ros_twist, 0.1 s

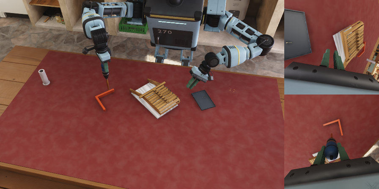R 566 -313 294, 0 0 -100, -77 -64 0, 36. L 434 160 104, 35 -49 -80, 18 -80 57, 14. Base. Camera 1561 153 1241, -65 -17 -74, -22 97 -3

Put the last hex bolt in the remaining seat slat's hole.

right_twist: {linear: {x: 0.000, y: 0.000, z: 0.000}, angular: {x: 0.00, y: 0.00, z: 0.00}}
right_gripper: {position: 0.026}
left_twist: {linear: {x: -0.014, y: 0.074, z: -0.016}, angular: {x: -0.46, y: 0.66, z: 0.80}}
left_gripper: {position: 0.014}
cmd_vel: {linear: {x: 0.000, y: 0.000}, angular: {z: 0.00}}
